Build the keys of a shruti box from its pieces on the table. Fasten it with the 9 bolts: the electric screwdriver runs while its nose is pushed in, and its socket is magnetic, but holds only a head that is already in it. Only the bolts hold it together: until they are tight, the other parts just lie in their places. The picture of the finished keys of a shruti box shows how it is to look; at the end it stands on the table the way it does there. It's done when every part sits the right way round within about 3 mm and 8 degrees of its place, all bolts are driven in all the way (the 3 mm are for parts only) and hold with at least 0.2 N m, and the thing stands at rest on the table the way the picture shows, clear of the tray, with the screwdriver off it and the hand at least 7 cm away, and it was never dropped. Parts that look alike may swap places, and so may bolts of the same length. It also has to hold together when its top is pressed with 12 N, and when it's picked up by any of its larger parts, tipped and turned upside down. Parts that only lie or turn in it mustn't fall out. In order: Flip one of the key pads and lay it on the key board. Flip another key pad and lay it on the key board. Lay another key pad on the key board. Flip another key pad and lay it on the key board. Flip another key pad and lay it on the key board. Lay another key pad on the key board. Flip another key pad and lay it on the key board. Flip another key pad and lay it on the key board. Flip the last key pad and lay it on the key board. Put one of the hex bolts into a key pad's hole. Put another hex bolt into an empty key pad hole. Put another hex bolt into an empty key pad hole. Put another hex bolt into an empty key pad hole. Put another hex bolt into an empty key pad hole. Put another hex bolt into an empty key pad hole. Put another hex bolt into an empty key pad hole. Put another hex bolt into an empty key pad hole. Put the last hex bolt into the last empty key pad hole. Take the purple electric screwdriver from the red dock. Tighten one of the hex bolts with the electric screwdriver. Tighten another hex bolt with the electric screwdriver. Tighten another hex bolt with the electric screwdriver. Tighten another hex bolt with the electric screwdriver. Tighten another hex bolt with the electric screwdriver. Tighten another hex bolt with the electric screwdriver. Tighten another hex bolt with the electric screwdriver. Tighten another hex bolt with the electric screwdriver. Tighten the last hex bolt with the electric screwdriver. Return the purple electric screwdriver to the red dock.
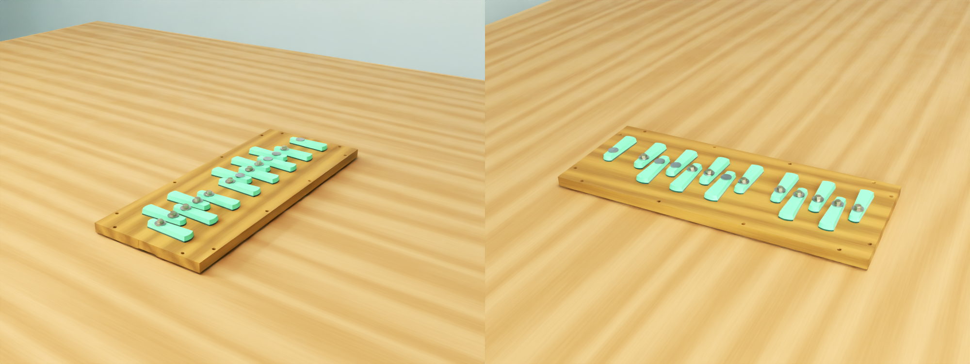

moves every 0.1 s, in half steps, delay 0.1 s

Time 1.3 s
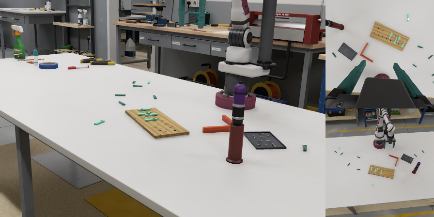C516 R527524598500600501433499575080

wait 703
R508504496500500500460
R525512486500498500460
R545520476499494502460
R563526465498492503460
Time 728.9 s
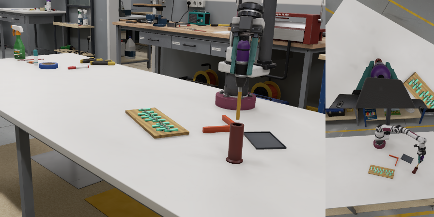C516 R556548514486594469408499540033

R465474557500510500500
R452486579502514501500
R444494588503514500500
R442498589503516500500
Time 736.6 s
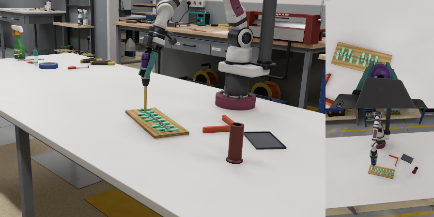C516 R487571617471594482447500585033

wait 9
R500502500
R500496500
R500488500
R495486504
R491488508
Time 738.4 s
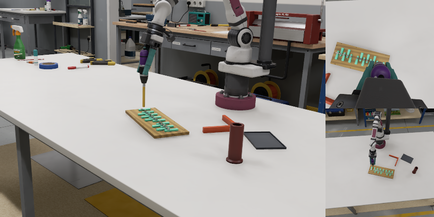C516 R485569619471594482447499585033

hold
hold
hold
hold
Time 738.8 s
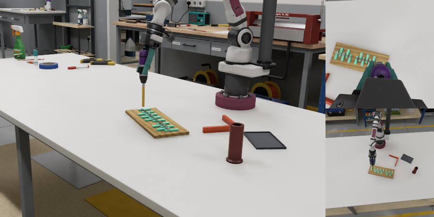C516 R484569619471594483447499585033

hold
hold
hold
hold
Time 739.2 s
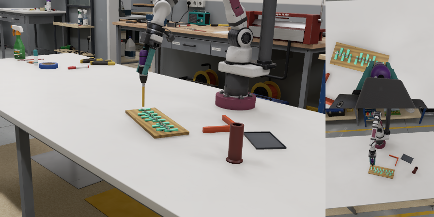C516 R484569619471594483447499585033

hold
hold
hold
hold
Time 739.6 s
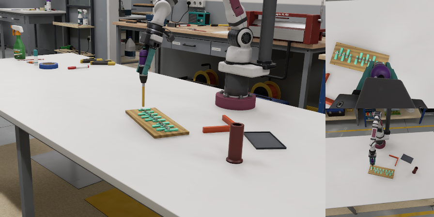C516 R484569619471594483447499585033

hold
hold
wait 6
R502502497
R505504494
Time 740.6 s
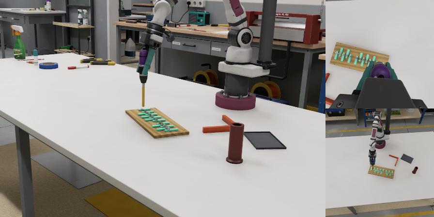C516 R484569619471594483447499585033

R506506495
R506504495
R506502492
R506502492
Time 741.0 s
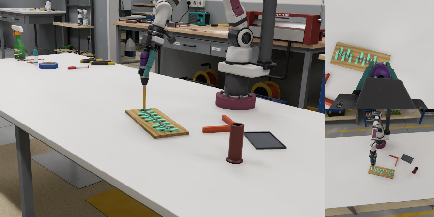C516 R486571618471594483447499585033

R504502495
R502502497
R501502498
hold
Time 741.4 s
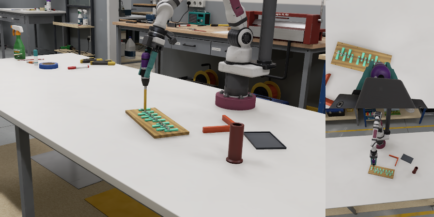C516 R486571617471594483447499585033

R503504500
hold
R500498500
hold
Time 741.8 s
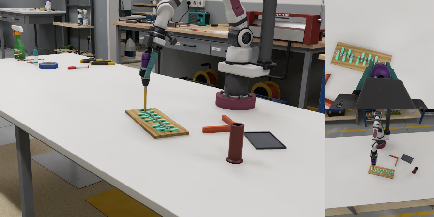C516 R487571617470594483447499585033

hold
hold
hold
hold
hold
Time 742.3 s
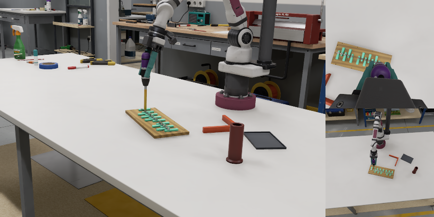C516 R487571617471594483447499585033

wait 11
R502500501
R502506501
R502510501
R504512501
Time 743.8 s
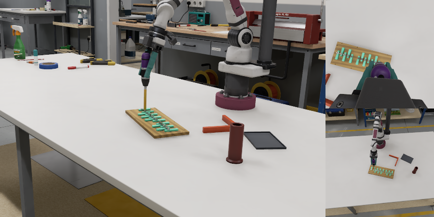C516 R486572617470594483447499585033

R504512501
hold
R504510498
hold
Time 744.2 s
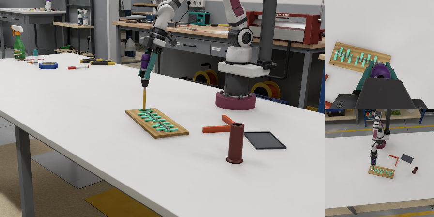C516 R486572617469594483447498585033

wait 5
R507510498
hold
R504510498
hold
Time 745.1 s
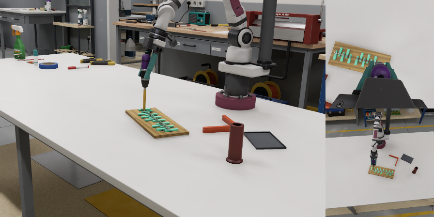C516 R486573617468593484447497585033

hold
R505510496
hold
hold
R505510496
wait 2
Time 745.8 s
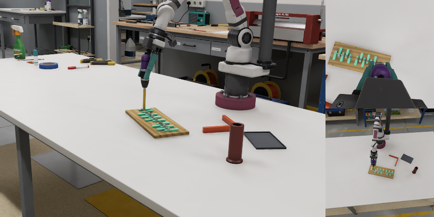C516 R486573617469594484447497585033

hold
hold
hold
R505512496
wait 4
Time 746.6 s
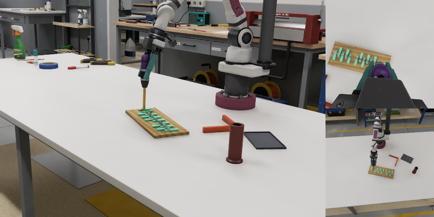C516 R486573617469594484447497585033

hold
hold
hold
R505514496
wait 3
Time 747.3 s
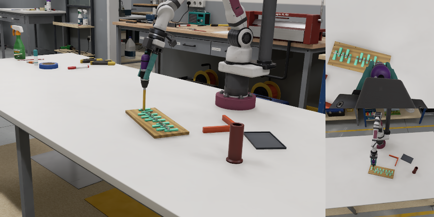C516 R486573617469594484447497585033

hold
hold
hold
hold
hold
R505516496
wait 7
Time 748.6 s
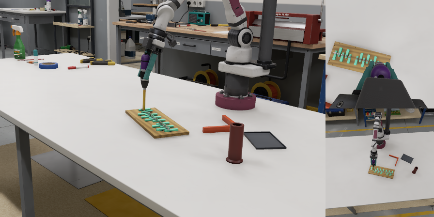C516 R486573617469594484447497585033

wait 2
R505512496
R505498496
R505490496
R505494496
hold
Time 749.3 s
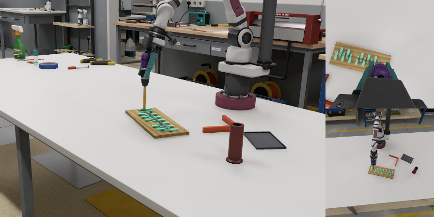C516 R486572617470594483447498585033

hold
hold
hold
hold
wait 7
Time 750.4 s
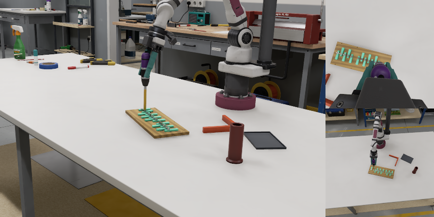C516 R486571617470594483447499585033

hold
hold
hold
hold
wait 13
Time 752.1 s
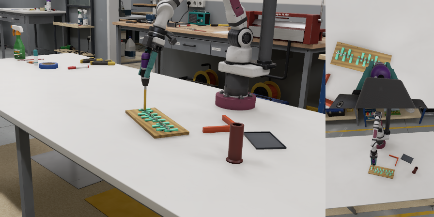C516 R486571617470594483447499585033

hold
hold
hold
hold
hold
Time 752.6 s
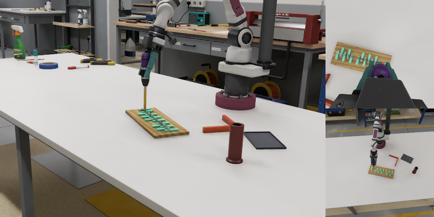C516 R486571617470594483447499585033

hold
hold
hold
hold
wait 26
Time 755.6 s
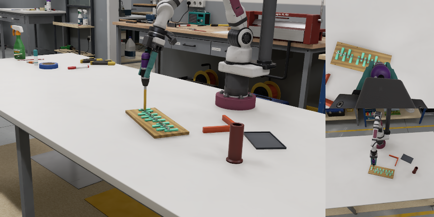C516 R486571617470594483447499585033

hold
hold
hold
hold
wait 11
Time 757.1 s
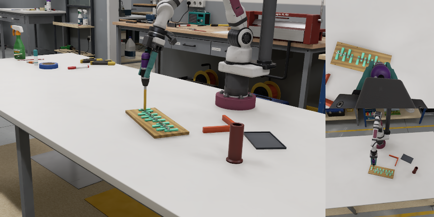C516 R486571617470594483447499585033

hold
hold
hold
hold
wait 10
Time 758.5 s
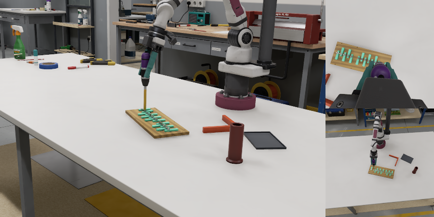C516 R486571617470594483447499585033

hold
hold
hold
hold
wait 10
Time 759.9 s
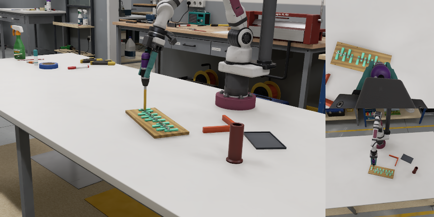C516 R486571617470594483447499585033

hold
hold
hold
hold
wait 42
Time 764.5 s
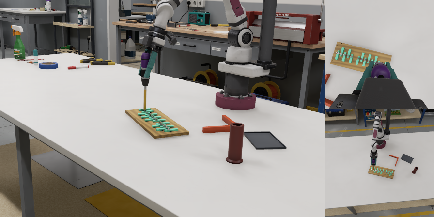C516 R486571617470594483447499585033

hold
hold
hold
hold
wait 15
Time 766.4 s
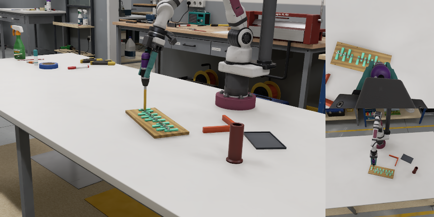C516 R486571617470594483447499585033

hold
hold
hold
hold
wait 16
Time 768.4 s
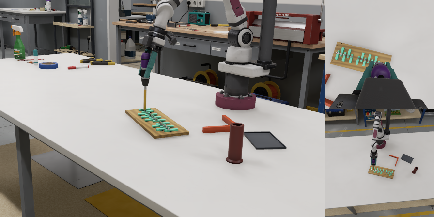C516 R486571617470594483447499585033

hold
hold
hold
hold
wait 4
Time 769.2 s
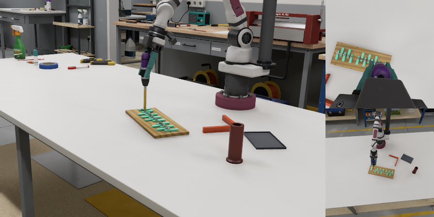C516 R486571617470594483447499585033

hold
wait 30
R501500498
R501498498
R500498500
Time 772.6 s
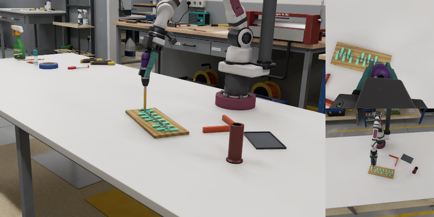C516 R486571617470594483447499585033

R500496500
R500494500
hold
R499496502
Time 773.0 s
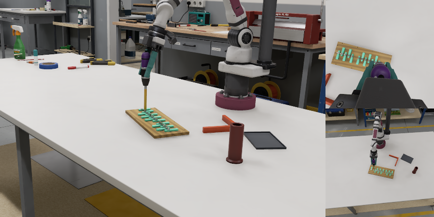C516 R487571617471594483447499585033

hold
hold
hold
hold
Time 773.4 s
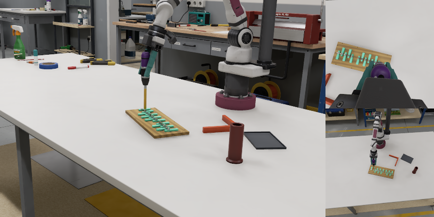C516 R486571617471594483447499585033

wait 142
R502498501
R507496510
R513494520
R517498525
R518502526
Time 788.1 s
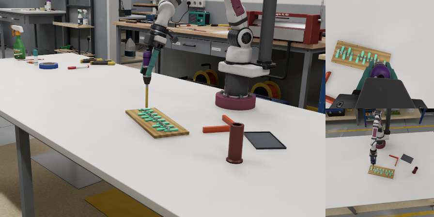C516 R488570619471594482447500585033

R516508522
R512514514
R505514506
R502512501
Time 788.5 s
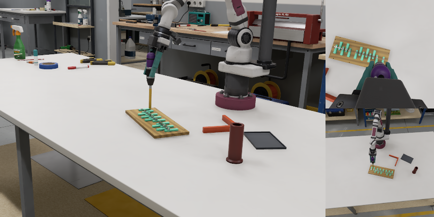C516 R491573624471594482447499585033

R500506500
R503504500
hold
R500502500
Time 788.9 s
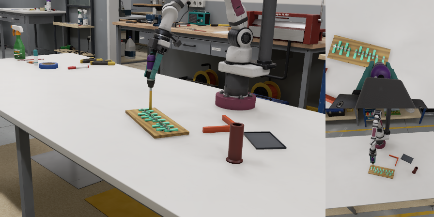C516 R491574624471594483447499585033

hold
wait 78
R501498498
R502498497
R502500497
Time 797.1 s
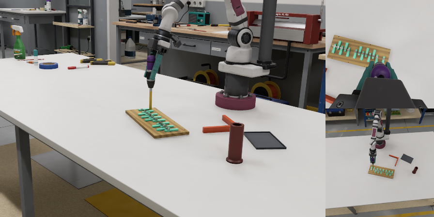C516 R491575623471594483447499585033

R502500497
R502498497
hold
R501498498
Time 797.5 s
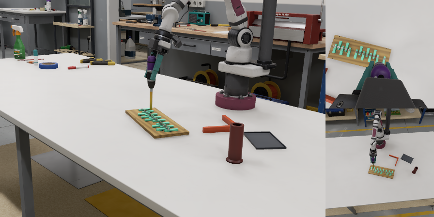C516 R492575623471594483447499585033

R501498498
hold
hold
hold
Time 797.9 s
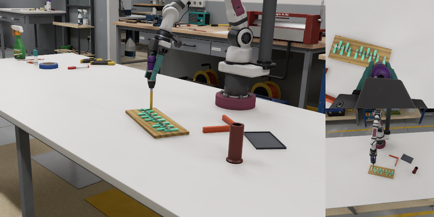C516 R492575622471594483447499585033

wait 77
R501498498
hold
hold
hold
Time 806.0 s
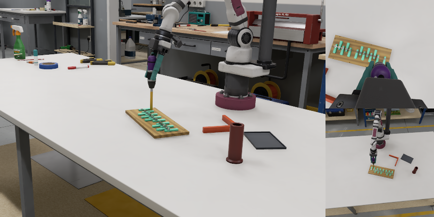C516 R492575622471594483447499585033

hold
hold
hold
hold
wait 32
